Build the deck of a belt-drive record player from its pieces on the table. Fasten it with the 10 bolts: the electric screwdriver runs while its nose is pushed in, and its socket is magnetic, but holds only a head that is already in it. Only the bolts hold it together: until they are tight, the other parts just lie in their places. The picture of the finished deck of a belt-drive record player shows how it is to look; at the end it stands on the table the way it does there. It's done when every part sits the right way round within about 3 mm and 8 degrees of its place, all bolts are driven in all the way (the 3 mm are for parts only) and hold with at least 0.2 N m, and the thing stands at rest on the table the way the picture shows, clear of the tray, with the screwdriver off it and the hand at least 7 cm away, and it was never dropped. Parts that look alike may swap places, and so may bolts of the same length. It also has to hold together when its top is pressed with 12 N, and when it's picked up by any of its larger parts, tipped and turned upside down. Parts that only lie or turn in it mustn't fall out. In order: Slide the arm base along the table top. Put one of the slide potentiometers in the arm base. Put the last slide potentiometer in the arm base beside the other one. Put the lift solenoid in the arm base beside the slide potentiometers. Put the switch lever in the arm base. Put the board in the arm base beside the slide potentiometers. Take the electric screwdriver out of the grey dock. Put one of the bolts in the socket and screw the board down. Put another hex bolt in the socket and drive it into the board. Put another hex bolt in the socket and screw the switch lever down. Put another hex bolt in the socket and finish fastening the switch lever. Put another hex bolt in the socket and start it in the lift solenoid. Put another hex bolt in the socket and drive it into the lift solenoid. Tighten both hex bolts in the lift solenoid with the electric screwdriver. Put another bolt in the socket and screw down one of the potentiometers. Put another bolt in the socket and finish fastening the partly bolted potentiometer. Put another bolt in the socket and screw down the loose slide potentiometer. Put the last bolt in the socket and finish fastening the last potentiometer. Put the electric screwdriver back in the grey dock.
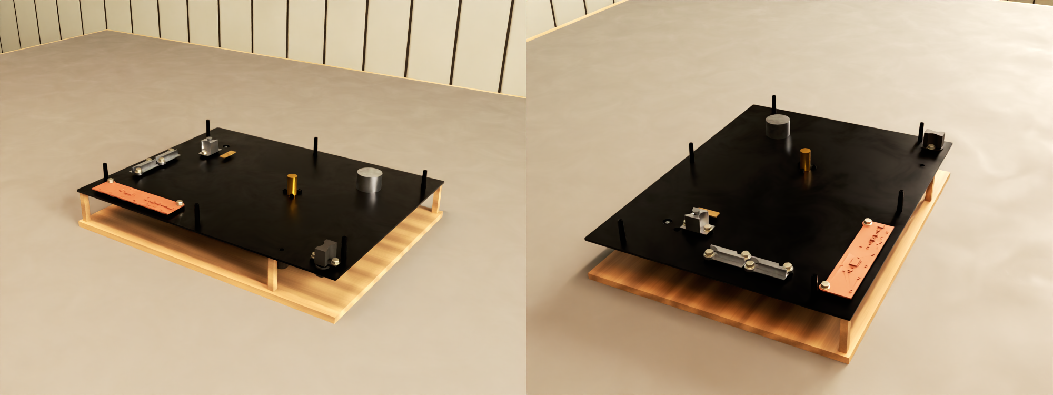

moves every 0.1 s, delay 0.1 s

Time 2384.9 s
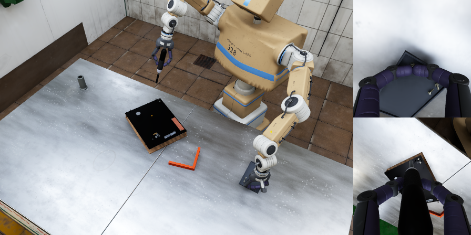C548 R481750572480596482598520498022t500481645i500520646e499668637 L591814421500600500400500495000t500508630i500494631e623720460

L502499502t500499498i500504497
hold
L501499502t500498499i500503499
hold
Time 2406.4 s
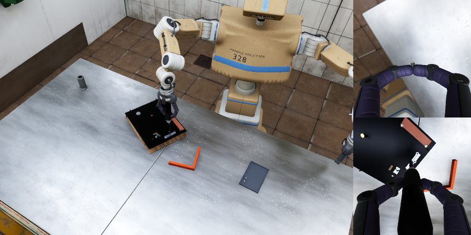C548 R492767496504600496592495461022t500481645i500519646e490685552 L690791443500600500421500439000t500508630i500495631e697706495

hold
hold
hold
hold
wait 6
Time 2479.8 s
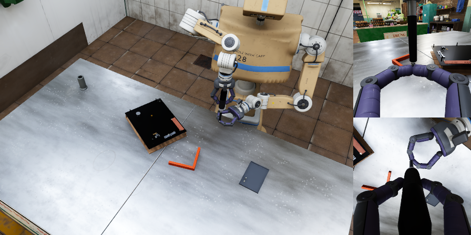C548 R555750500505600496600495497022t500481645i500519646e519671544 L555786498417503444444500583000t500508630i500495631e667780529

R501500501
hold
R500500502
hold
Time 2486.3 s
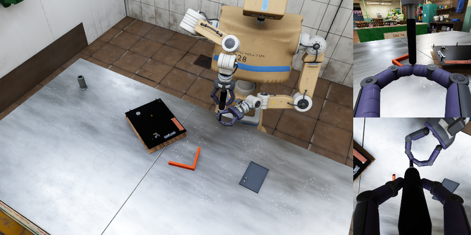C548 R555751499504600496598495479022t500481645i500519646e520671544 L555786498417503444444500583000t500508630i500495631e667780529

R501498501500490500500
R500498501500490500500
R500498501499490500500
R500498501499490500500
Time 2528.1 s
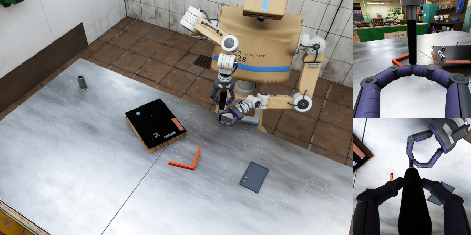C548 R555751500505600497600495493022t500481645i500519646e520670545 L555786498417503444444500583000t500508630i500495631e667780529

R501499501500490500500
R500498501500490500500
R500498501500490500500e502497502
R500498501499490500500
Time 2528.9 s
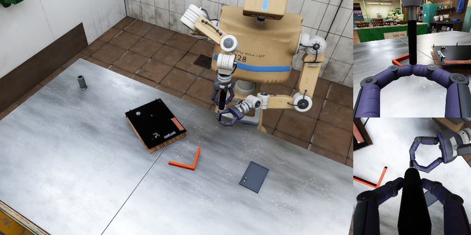C548 R555751500506600498598495521022t500481645i500519646e521668546 L555786498417503444444500583000t500508630i500495631e667780529

hold
hold
hold
Rt500529485
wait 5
R500497501500499500500
hold
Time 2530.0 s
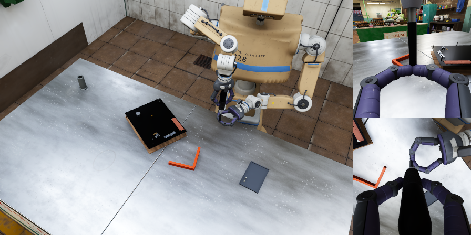C548 R555752500506600498598495521022t500481645i500519646e521668546 L555786498417503444444500583000t500508630i500495631e667780529

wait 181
Lt500497499i500505497
Lt500499500i500501500
Lt500502500i500498500
Lt500504500i500496500
Lt500507500i500492499
Lt500504500i500493500
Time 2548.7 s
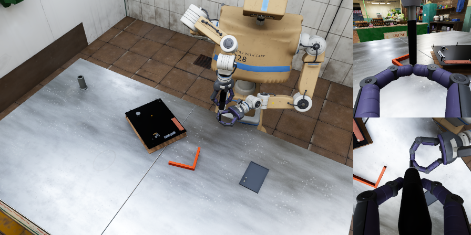C548 R555751500506600498597495522022t500481645i500519646e521668546 L555786498417503444444500583001t500511630i500493631e667780529

hold
hold
hold
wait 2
R501496502
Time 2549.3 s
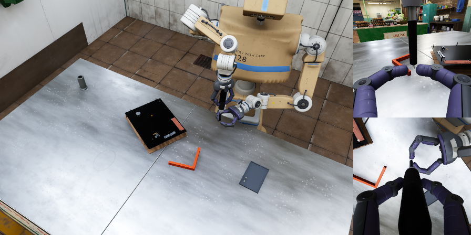C548 R555751500506600498597495522022t500481645i500519646e521668546 L555786498417503444444500583010t500514630i500487631e667780529

R501494502 L501499501
R500491501 L503498502
R497491500500501500500 L507498505
R490495499500503500500 L512496510
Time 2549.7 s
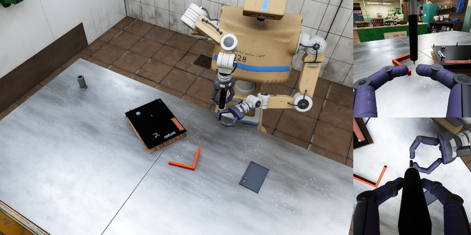C548 R554749500506600498598495521022t500481645i500519646e521667547 L556786499417503444444500583010t500514630i500487631e668781529

R480501498500506500500 L519493514
R470505497500508500500 L529489520
R465507496500509501500 L534487523
R464506495500509501500 L536485525e529502509
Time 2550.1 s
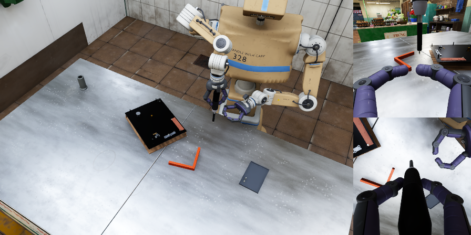C548 R543751498505600497599495511022t500481645i500519646e514669548 L567782506417504444444500583010t500514630i500487631e678782532

R464505495500510501500 L533486524
R464506494500510500500 L524491519
R463506493500510500500 L514495513
R462505493500510501500 L506498507
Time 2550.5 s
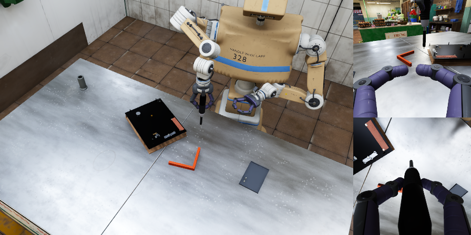C548 R527755495505600497600495496022t500481645i500519646e507672548 L578778514417504444444500583010t500514630i500487631e687783537

R462504494500510501500
R462504495500510501500
R462505495500510501500
R465505496500510501500
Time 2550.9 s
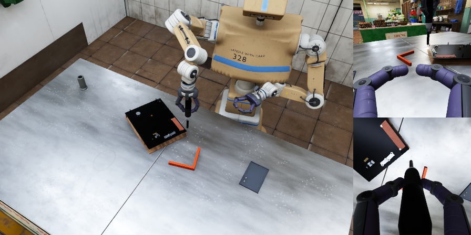C548 R511758493504600497598496481022t500481645i500519646e503676548 L578778514417503444444500583010t500514630i500487631e687783537

R466505496499510500500
R465505495499509500500
R464505495500509501500
R466506496500509501500e499518489
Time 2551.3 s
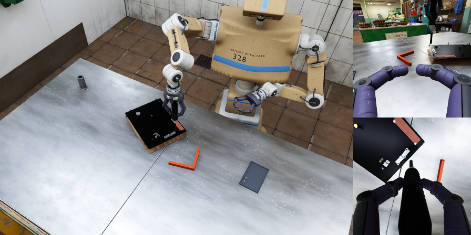C548 R495761490504600497595495468022t500481645i500519646e500681547 L578778514417503444444500583010t500514630i500487631e687783537

R472507497499508501500
R484508499499505501500
R493507500
R500503501
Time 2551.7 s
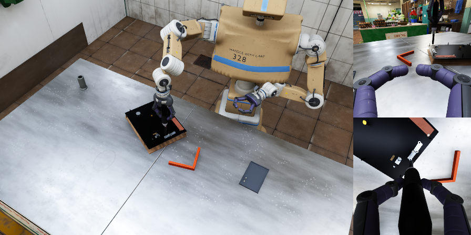C548 R487765489503600496592496460022t500481645i500519646e498686545 L578778514417503444444500583010t500514630i500487631e687783537

hold
hold
hold
hold
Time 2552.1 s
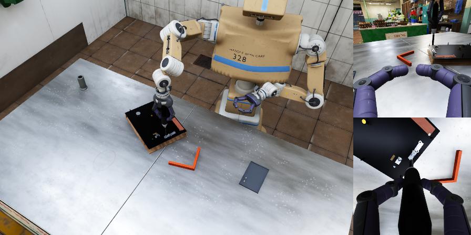C548 R487765489503600496592496461022t500481645i500519646e498686545 L578778514417503444444500583010t500514630i500487631e687783537

hold
hold
hold
hold
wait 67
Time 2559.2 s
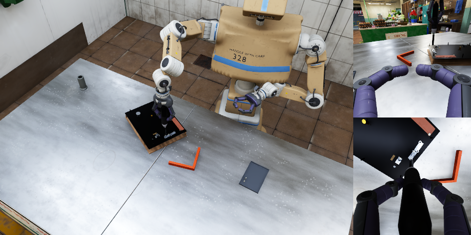C548 R487765489503600496592496461022t500481645i500519646e498686545 L578778514417503444444500583010t500514630i500487631e687783537

hold
hold
hold
hold
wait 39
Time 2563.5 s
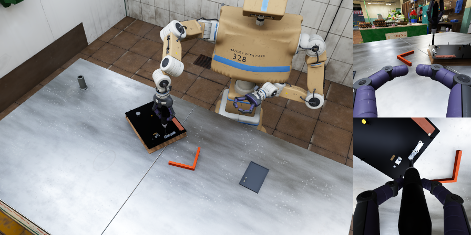C548 R487765489503600496592496461022t500481645i500519646e498686545 L578778514417503444444500583010t500514630i500487631e687783537

hold
hold
hold
hold
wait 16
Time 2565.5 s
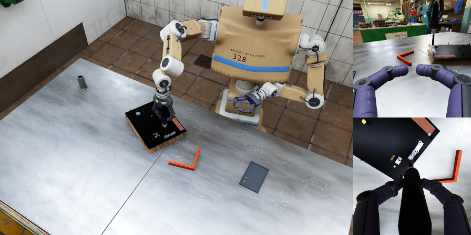C548 R487765489503600496592496461022t500481645i500519646e498686545 L578778514417503444444500583010t500514630i500487631e687783537

hold
hold
hold
hold
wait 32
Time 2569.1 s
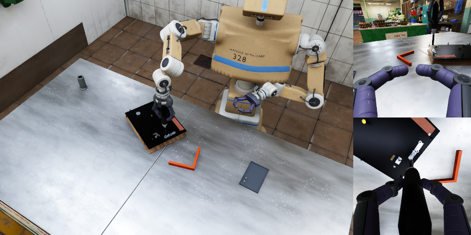C548 R487765489503600496592496461022t500481645i500519646e498686545 L578778514417503444444500583010t500514630i500487631e687783537

hold
hold
hold
hold
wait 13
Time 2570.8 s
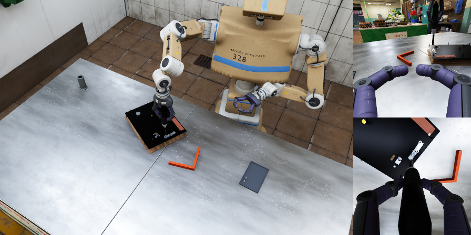C548 R487765489503600496592496461022t500481645i500519646e498686545 L578778514417503444444500583010t500514630i500487631e687783537

hold
hold
hold
hold
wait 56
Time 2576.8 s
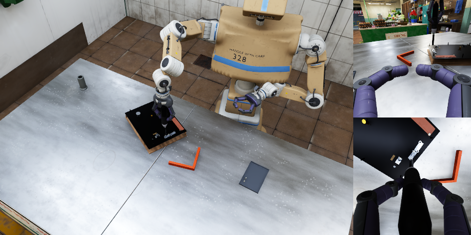C548 R487765489503600496592496461022t500481645i500519646e498686545 L578778514417503444444500583010t500514630i500487631e687783537

hold
hold
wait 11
R501499501
R501503501
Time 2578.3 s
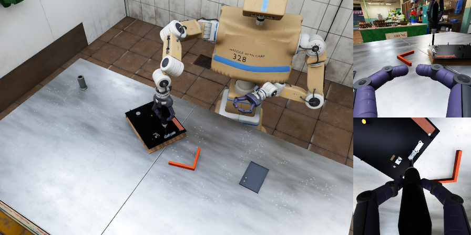C548 R487765489503600496592496461022t500481645i500519646e498686545 L578778514417503444444500583010t500514630i500487631e687783537

R501506502
R501508502
R502507502
hold
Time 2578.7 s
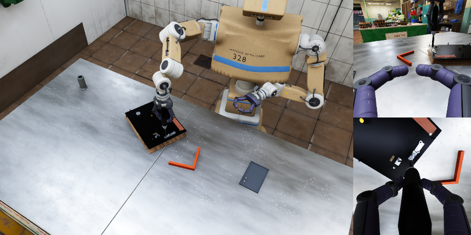C548 R487769489502600496592496460022t500481645i500519646e497688545 L578778514417503444444500583010t500514630i500487631e687783537

hold
hold
hold
hold
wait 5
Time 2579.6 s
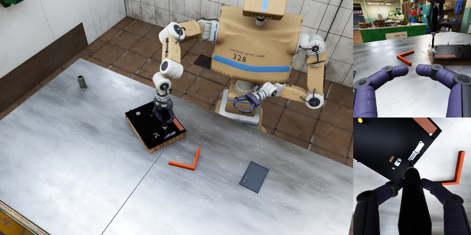C548 R487770489503600496592496461022t500481645i500519646e497688545 L578778514417503444444500583010t500514630i500487631e687783537

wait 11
R501498501
hold
R502499501
R502499502
R501500502
R501500501
R501500501
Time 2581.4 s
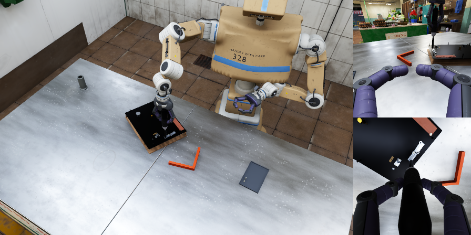C548 R487770489503600496592496461022t500481645i500519646e497689545 L578778514417503444444500583010t500514630i500487631e687783537

R502500502
R501501502e501508496
R501501501
R501498501
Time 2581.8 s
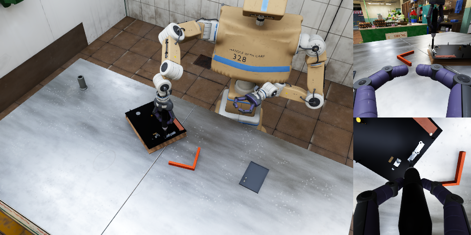C548 R487771489503600495592496461022t500481645i500520646e496690544 L578778514417503444444500583010t500514630i500487631e687783537

R501497502
hold
hold
hold
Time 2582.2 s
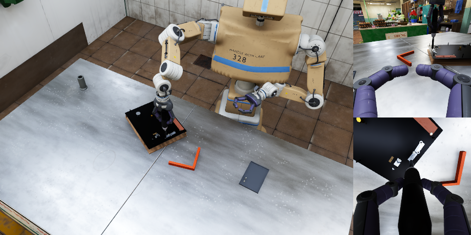C548 R487771489503600496592496461022t500481645i500519646e496690544 L578778514417503444444500583010t500514630i500487631e687783537

hold
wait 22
R501499501
R501501501
R502503502
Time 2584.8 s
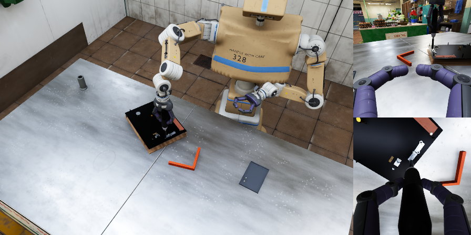C548 R487771489503600496592496461022t500481645i500520646e496690544 L578778514417503444444500583010t500514630i500487631e687783537

R502504502
R501504502
Rt500528486
R501502501
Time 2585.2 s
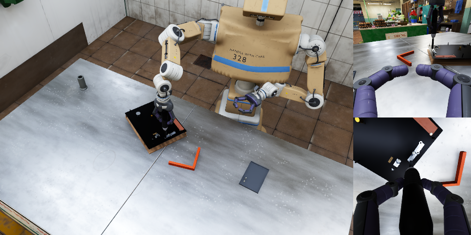C548 R487772489503600495592496461022t500481645i500520646e496691544 L579778514417503444444500583010t500514630i500487631e687783537

hold
hold
hold
R501500502
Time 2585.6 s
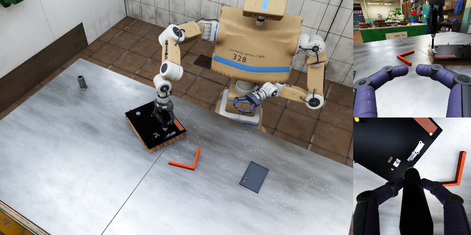C548 R487772489502600496592496461022t500481645i500520646e496691544 L579778514417503444444500583010t500514630i500487631e687783537

R501499502
R500498502
R500498502
hold
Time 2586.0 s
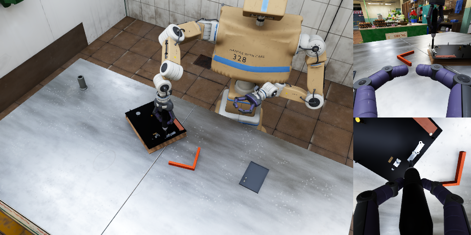C548 R487771489503600496592496461022t500481645i500520646e496691544 L578778514417503444444500583010t500514630i500487631e687783537

R501499502
hold
hold
hold
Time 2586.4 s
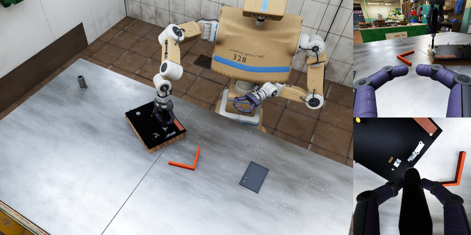C548 R487771489503600496592496461022t500481645i500520646e496690544 L578778514417503444444500583010t500514630i500487631e687783537

hold
hold
hold
hold
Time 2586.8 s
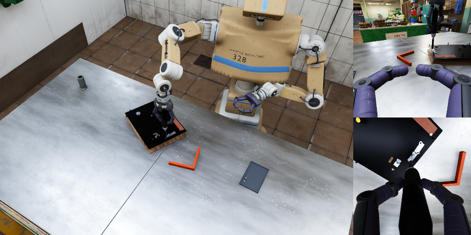C548 R487771489503600496592496461022t500481645i500520646e496690544 L578778514417503444444500583010t500514630i500487631e687783537

hold
hold
hold
hold
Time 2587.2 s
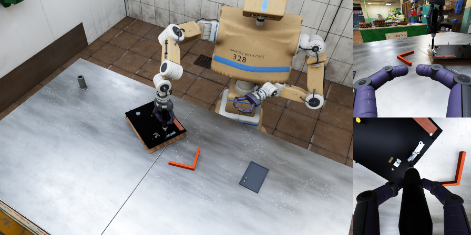C548 R487771489503600496592496461022t500481645i500520646e496690544 L578778514417503444444500583010t500514630i500487631e687783537

hold
hold
hold
hold
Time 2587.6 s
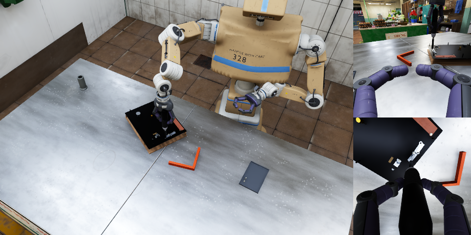C548 R487771489503600496592496461022t500481645i500520646e496690544 L578778514417503444444500583010t500514630i500487631e687783537

hold
hold
hold
hold
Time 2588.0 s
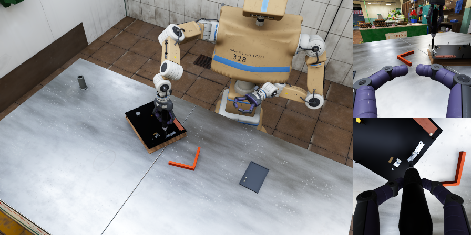C548 R487771489503600496592496461022t500481645i500520646e496690544 L578778514417503444444500583010t500514630i500487631e687783537

hold
hold
hold
hold
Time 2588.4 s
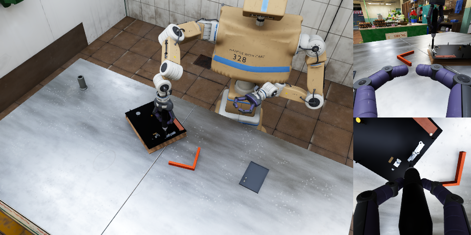C548 R487771489503600496592496461022t500481645i500520646e496690544 L578778514417503444444500583010t500514630i500487631e687783537

hold
hold
hold
hold
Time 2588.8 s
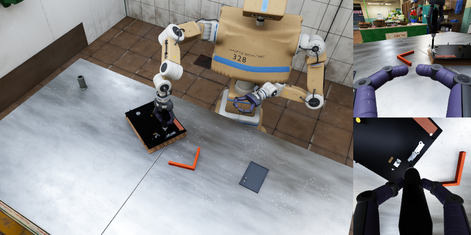C548 R487771489503600496592496461022t500481645i500520646e496690544 L578778514417503444444500583010t500514630i500487631e687783537

hold
hold
hold
hold
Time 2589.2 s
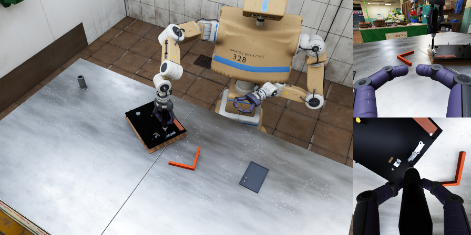C548 R487771489503600496592496461022t500481645i500520646e496690544 L578778514417503444444500583010t500514630i500487631e687783537

hold
hold
hold
hold
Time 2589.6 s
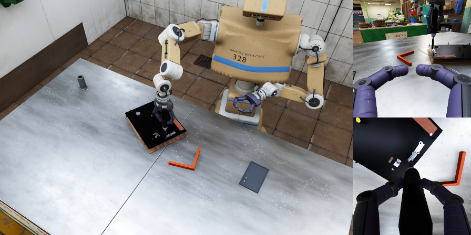C548 R487771489503600496592496461022t500481645i500520646e496690544 L578778514417503444444500583010t500514630i500487631e687783537

hold
hold
hold
hold
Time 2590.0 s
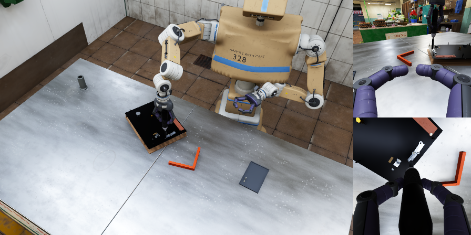C548 R487771489503600496592496461022t500481645i500520646e496690544 L578778514417503444444500583010t500514630i500487631e687783537

hold
hold
hold
hold
